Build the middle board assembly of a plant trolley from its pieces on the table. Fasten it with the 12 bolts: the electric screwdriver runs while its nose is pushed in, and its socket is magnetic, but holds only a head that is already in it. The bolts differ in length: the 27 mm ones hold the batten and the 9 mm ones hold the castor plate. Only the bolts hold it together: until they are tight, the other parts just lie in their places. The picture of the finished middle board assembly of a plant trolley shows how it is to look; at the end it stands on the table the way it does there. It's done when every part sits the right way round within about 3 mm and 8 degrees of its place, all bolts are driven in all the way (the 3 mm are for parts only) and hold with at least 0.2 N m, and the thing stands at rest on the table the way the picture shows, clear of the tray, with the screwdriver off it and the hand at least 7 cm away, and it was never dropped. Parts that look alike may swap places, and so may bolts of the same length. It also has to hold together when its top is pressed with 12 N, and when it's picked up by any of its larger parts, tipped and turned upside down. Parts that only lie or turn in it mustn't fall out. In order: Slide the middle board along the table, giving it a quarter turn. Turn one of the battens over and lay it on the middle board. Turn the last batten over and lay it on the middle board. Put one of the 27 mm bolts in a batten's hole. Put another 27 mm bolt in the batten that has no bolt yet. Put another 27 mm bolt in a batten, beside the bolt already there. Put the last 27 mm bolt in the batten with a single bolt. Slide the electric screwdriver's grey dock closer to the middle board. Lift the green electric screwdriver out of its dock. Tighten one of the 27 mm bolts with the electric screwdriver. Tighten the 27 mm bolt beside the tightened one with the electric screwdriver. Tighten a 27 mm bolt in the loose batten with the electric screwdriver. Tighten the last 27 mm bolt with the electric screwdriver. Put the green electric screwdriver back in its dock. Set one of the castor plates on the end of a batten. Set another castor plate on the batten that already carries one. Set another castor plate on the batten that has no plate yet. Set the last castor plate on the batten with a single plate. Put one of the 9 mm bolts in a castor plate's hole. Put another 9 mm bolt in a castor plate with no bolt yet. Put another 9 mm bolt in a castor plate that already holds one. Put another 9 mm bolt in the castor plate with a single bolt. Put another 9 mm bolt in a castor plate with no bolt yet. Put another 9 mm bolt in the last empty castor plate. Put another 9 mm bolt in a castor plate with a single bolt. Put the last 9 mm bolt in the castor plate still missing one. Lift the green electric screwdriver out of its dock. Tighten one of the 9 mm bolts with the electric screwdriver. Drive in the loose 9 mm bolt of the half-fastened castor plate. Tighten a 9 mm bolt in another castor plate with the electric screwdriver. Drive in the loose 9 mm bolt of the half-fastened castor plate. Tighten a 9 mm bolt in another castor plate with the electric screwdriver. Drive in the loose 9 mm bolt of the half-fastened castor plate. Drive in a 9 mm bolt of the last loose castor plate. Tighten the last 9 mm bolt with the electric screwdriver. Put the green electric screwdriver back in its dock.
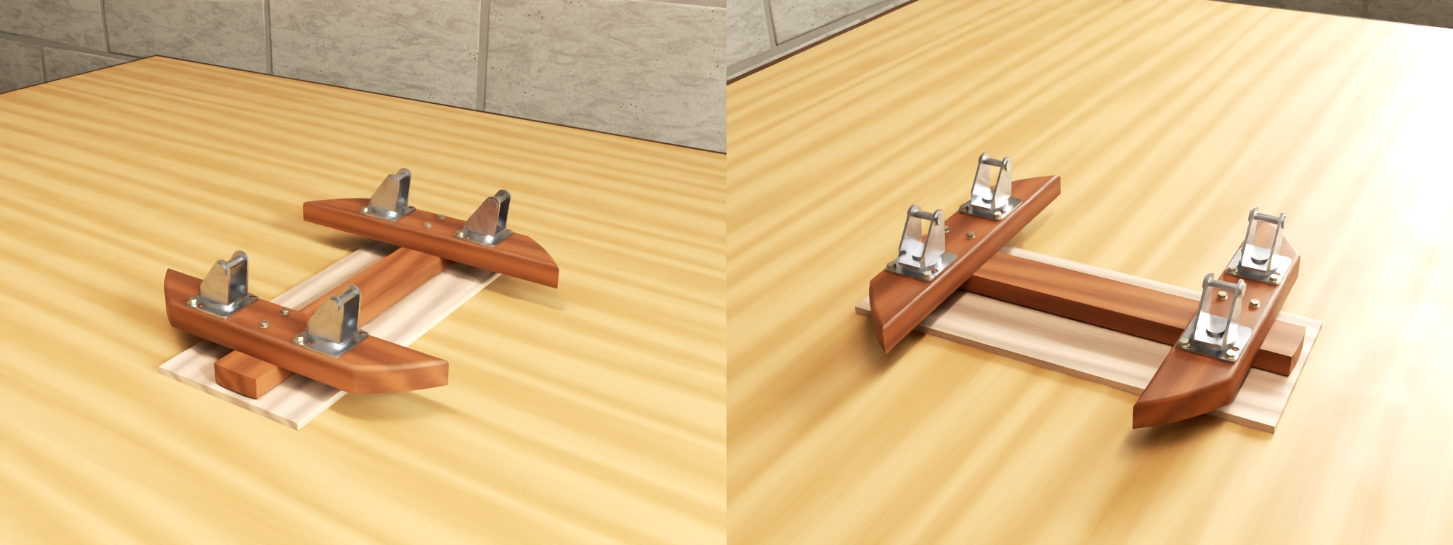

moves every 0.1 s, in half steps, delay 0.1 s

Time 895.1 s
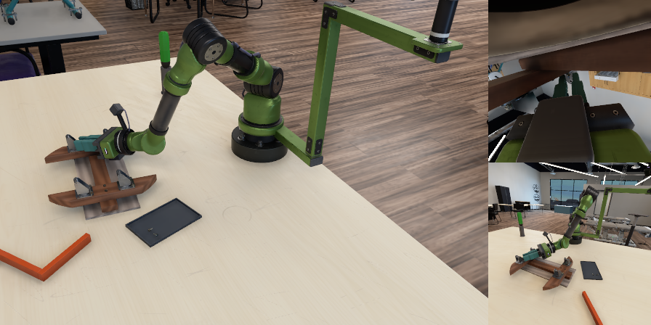C532 R393652510406522528471499404013e481571481

hold
hold
hold
hold
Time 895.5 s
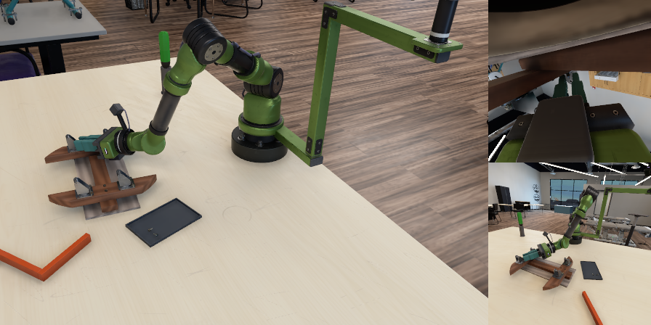C532 R393652510406522528471499404013e481571481

hold
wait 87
R501500498
R507496498
R514488496
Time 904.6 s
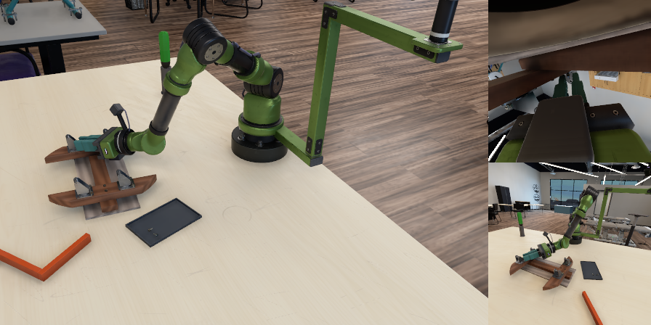C532 R393652510407522528471499404013e482571481

R518474495498500499500
R521464489493502499500
R520458483480502498500
R517462475464502498500
